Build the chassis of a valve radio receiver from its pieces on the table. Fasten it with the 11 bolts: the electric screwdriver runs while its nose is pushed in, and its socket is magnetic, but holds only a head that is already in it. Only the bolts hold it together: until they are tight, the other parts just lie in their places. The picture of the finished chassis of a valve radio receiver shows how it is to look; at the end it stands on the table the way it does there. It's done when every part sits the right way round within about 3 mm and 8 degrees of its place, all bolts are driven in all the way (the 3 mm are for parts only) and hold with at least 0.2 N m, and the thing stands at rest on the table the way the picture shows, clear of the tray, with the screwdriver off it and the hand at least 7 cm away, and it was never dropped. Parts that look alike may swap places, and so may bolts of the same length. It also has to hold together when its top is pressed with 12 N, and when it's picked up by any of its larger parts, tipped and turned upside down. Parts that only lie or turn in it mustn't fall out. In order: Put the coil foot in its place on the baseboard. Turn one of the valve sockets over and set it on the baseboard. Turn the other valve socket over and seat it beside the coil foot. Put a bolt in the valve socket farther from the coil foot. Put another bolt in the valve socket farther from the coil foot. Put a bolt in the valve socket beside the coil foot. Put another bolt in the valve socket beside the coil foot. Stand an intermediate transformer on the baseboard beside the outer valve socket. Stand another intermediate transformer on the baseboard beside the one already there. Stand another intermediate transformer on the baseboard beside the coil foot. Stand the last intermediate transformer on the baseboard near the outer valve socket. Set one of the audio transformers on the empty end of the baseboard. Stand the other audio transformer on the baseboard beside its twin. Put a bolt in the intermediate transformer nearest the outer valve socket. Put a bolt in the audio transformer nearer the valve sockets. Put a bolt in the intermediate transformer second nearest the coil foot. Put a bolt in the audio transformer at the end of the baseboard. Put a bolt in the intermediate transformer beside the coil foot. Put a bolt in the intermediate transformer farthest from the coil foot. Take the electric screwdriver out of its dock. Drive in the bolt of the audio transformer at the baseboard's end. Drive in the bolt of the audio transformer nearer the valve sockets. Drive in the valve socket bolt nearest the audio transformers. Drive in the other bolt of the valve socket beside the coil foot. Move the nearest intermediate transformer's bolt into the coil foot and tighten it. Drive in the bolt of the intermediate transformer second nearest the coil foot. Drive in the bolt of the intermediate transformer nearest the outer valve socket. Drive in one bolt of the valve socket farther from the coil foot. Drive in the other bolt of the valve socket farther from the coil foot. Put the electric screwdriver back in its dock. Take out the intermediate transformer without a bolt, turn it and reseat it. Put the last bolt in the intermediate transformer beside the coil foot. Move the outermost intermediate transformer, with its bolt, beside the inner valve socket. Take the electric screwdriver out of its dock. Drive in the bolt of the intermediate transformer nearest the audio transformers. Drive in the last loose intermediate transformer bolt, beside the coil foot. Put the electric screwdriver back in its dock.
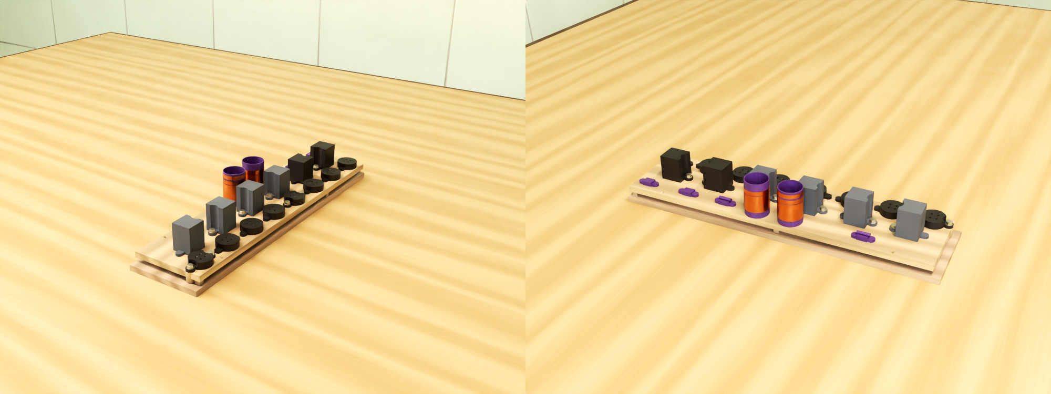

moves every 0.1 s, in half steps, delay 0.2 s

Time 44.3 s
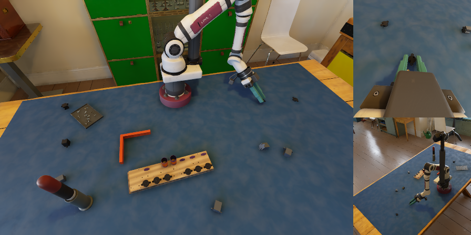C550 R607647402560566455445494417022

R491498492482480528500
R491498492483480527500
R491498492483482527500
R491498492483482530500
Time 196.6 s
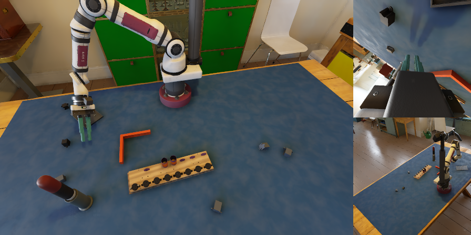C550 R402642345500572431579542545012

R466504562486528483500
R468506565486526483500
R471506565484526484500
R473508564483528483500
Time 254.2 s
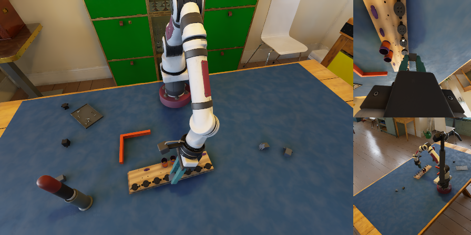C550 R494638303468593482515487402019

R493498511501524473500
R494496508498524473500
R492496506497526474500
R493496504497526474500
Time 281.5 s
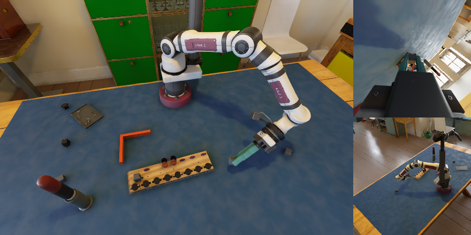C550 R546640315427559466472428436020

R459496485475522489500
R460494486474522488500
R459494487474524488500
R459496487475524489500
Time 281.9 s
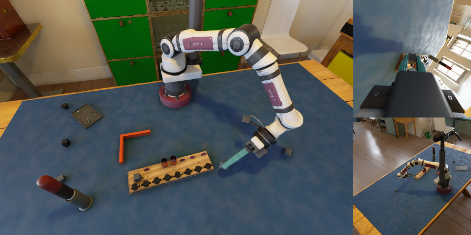C550 R536639311427559467455421457020

R459496487475524489500
R459496487475524489500
R457496489475524489500
R455498490474524490500
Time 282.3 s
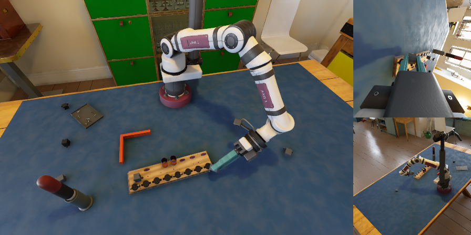C550 R527638308426560469443420482020

R457498492474524490500
R455496493475524489500
R456496494475522489500
R458498496474524490500
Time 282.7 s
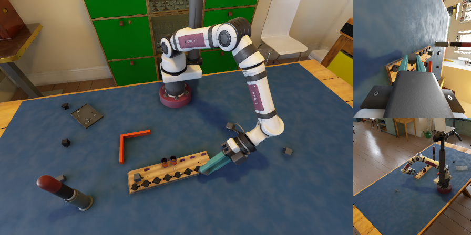C550 R519638306426560471436423505020

R458498496474524490500
R458498496474524490500
R456500497474524490500
R456500497474524490500
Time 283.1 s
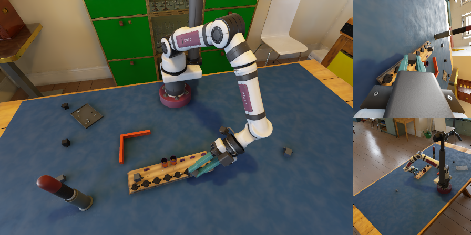C550 R509637305425560472433432531020

R457500499475524492500
R457500499475524492500
R456500500474524490500
R456500503474524490500
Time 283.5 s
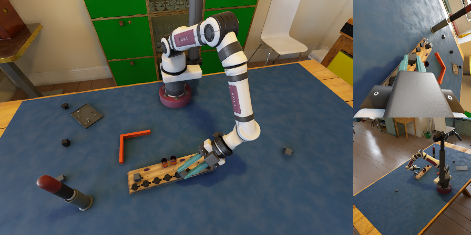C550 R499637305425560474438447557020

R457500504475524492500
R457500504474524493500
R457502504474524493500
R457502504475524492500
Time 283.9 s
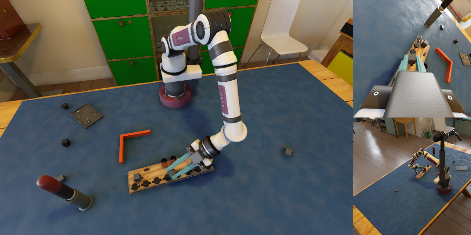C550 R489637305424561476447464577020

R458502506474524490500
R459504507472524492500
R459506507474524493500
R462510508476522493500
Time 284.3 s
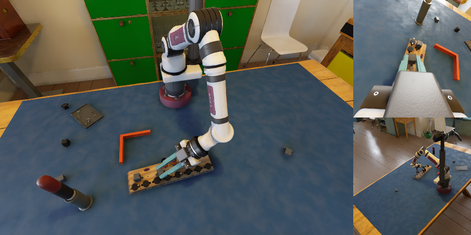C550 R481638306424561477458482589020

R469514507479518494500
R478518505486514496500
R487524503493508498500
R496524501
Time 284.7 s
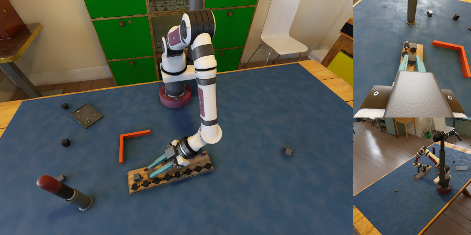C550 R473640308424561479472499596019

hold
hold
hold
hold
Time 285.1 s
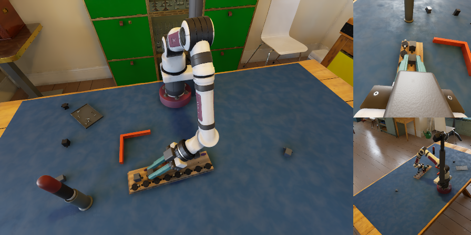C550 R472644308423561479474501597019

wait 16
R502502499
hold
R502504499
hold
R500504500
R500504500
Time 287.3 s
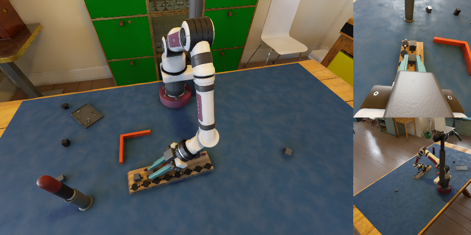C550 R473644308423561479474500597019

R500504500
R501506502
hold
hold
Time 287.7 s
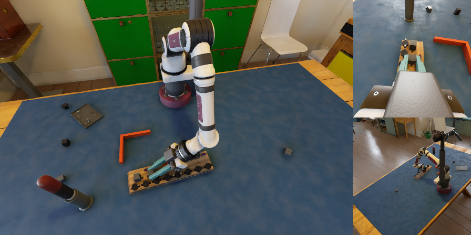C550 R473645308423561479474501597019

hold
hold
hold
hold
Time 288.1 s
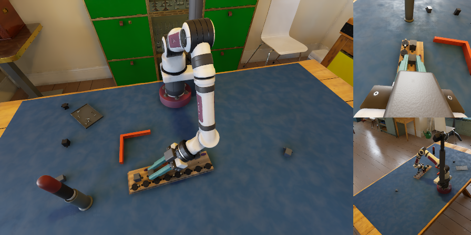C550 R473645308423560479474501597019

hold
hold
hold
hold
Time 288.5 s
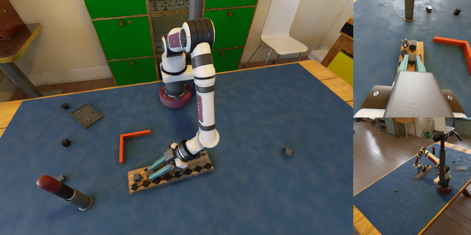C550 R473645308423560479474501597019

hold
hold
hold
hold
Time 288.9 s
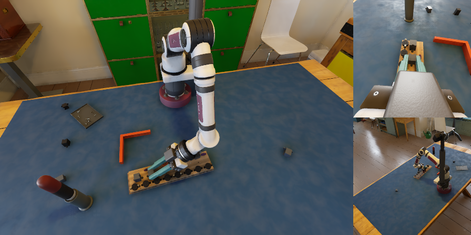C550 R473645308423560479474501597019

hold
hold
hold
hold
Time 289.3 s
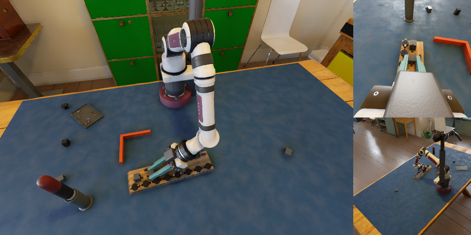C550 R473645308423560479474501597019

hold
hold
hold
hold
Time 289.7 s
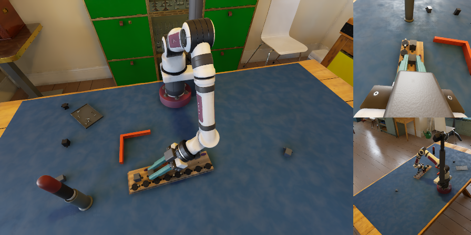C550 R473645308423560479474501597019

hold
hold
hold
hold
R500504500
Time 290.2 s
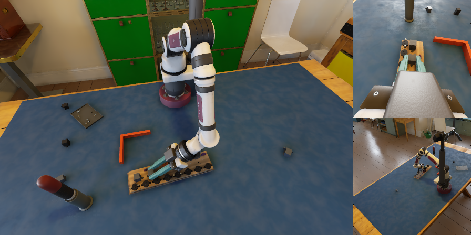C550 R473645308423560479474501597019

R500498500
hold
hold
hold
R500504500
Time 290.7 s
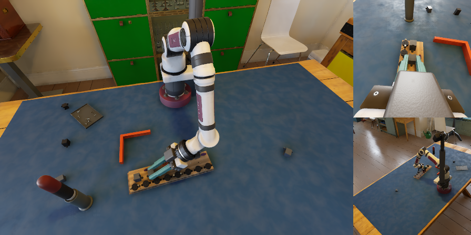C550 R473644308424561479474501597019

R500506500
R500506500
R500508500500500500500
hold
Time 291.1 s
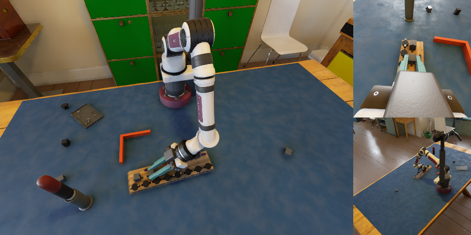C550 R473645308423561479474501597019

hold
hold
hold
hold
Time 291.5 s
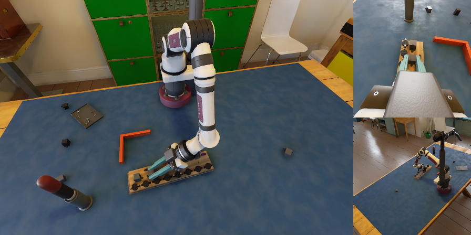C550 R473645308423560479474501597019

hold
hold
hold
hold
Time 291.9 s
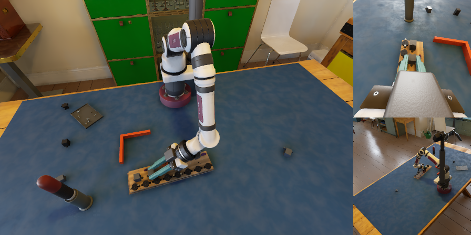C550 R473645308423560479474501597019

hold
hold
hold
hold
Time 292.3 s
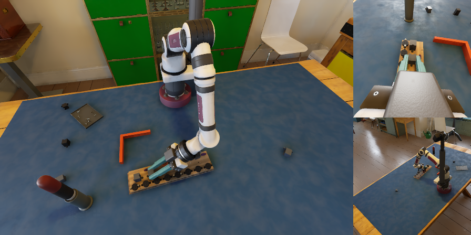C550 R473645308423560479474501597019

hold
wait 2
R498504501
R498500501
R497498500
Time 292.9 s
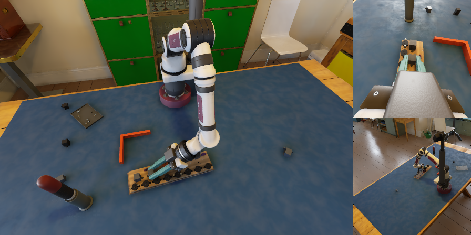C550 R473645308423560479474501597019

hold
R499502498
R500506500
R500508500
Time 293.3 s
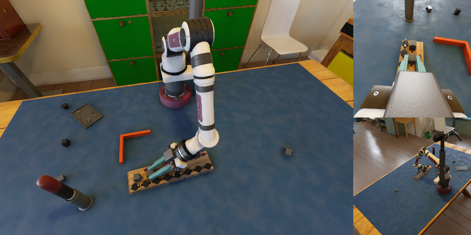C550 R472644308423561479474501597019

hold
R500508500
R500508500500500500500
hold
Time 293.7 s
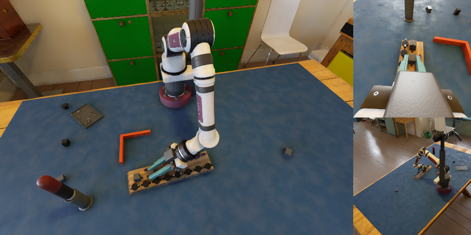C550 R472645308423560479474501597019

hold
hold
hold
hold
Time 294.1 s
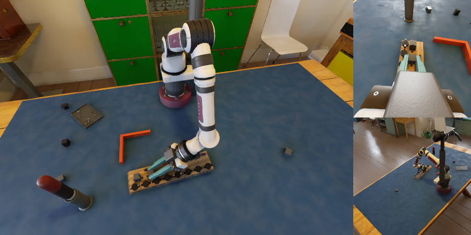C550 R472645308423560479475501597019

hold
hold
hold
hold
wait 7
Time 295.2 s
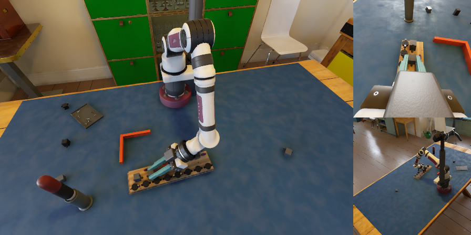C550 R472645308423560479475501597019

hold
hold
hold
hold
hold
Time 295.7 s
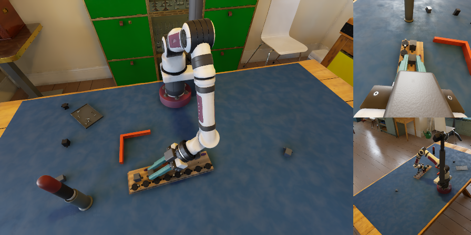C550 R472645308423560479475501597019

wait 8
R499502498
R500498500
hold
R501500502
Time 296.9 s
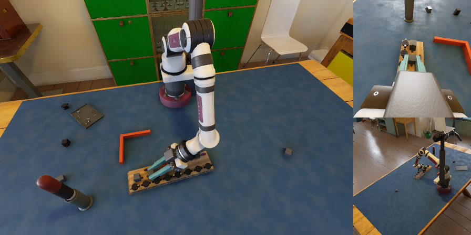C550 R472645308423560479475501597019

R500504503
R500506503
R500508503
hold
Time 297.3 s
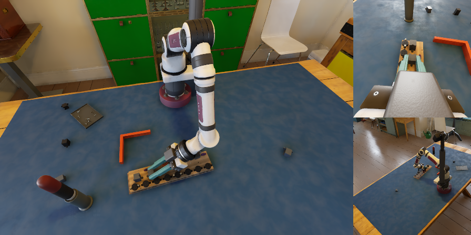C550 R473645308423560479474501597019

hold
hold
hold
hold
hold
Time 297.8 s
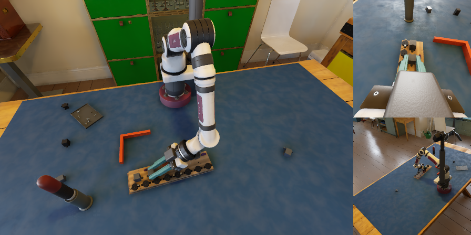C550 R473645308423560479474501597019

hold
hold
hold
hold
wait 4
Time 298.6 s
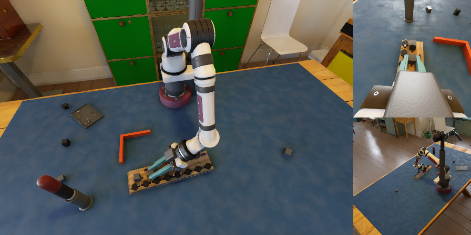C550 R473645308423560479474501597019

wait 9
R500504503
R500500503
R498498501
R500498500500500500500
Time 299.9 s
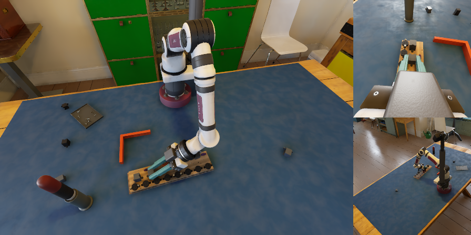C550 R473645308423560479474501597019

R500502497
R500506497
R502506499
R502508499
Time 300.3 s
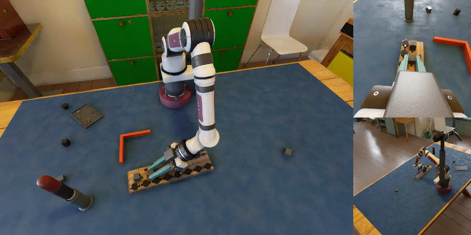C550 R472645308423560479475501597019

hold
hold
hold
hold
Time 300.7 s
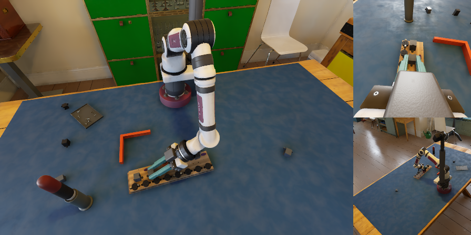C550 R472645308423560479475501597019

hold
hold
hold
hold
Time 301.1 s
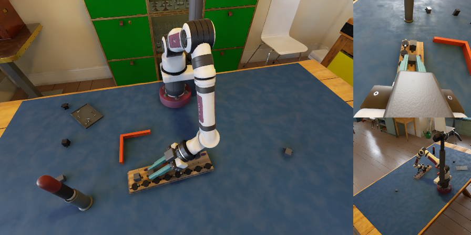C550 R472645308423560479475501597019

hold
hold
hold
hold
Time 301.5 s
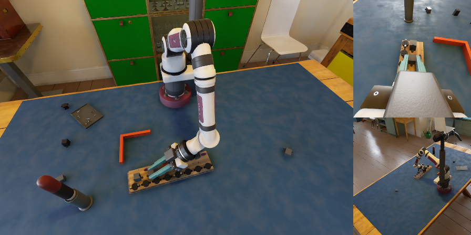C550 R473645308422560479475501597019

hold
hold
hold
hold
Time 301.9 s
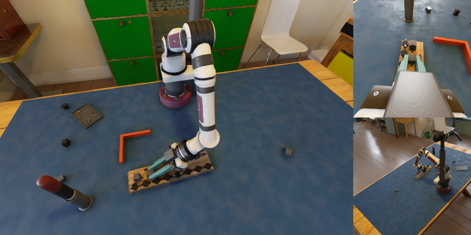C550 R473645308422560479475501597019

hold
hold
hold
hold
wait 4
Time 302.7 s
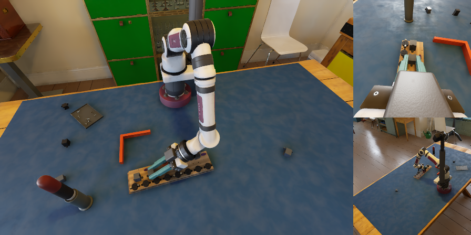C550 R473645308423560479475501597019

hold
hold
hold
hold
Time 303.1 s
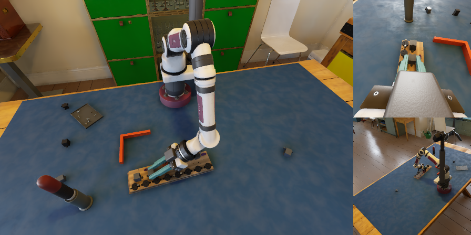C550 R473645308423560479475501597019

hold
R500504497
R502500499
R502498499
R503498500500500500500
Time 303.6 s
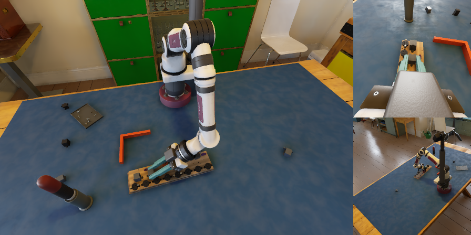C550 R473645308423560479475501597019

hold
R501504502
R501508502
R501508502500500500500
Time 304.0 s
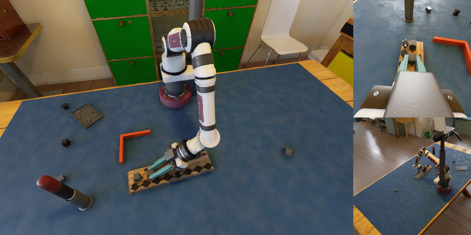C550 R473644308423560479475501597019

R501508502
hold
hold
hold
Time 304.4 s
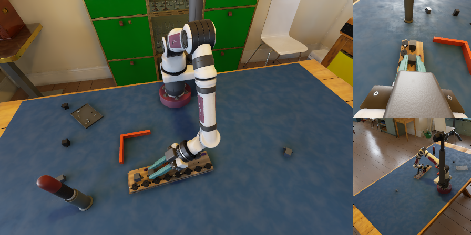C550 R473644308422559479475501597019

hold
hold
hold
hold
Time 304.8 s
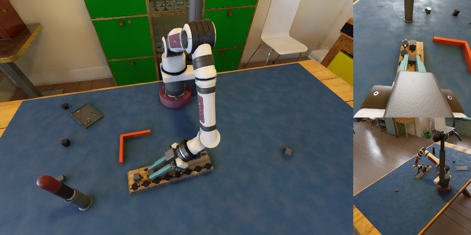C550 R473644308422559479475501597019

hold
hold
hold
hold
hold
